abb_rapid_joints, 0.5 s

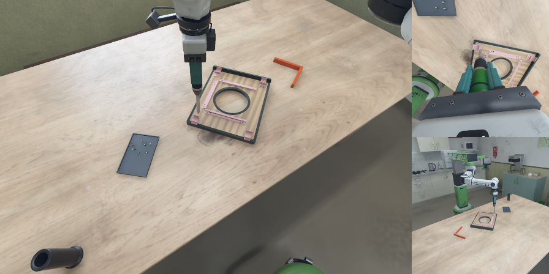R joints 47 91 -93 85 -89 86 -23, 856 -25 214, 1 1 -100, 87 -49 1, 31. Torso joints 407. Base. Head -31 59. Camera 500 160 553, 44 -27 -86, -52 -85 0
MoveAbsJ [47.4,91.3,-93.2,84.8,-88.7,85.9,-23.3], vmax, fine, tool0;
g_MoveTo 30.8;
Set_torso [407.4];
Set_base [0.0,0.0,0.0];
Set_head [-31.3,59.2];

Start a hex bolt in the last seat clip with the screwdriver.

MoveAbsJ [47.4,90.4,-94.0,84.9,-89.5,85.1,-23.3], vmax, fine, tool0;
g_MoveTo 0.4;
Set_base [0.0,0.1,0.0];
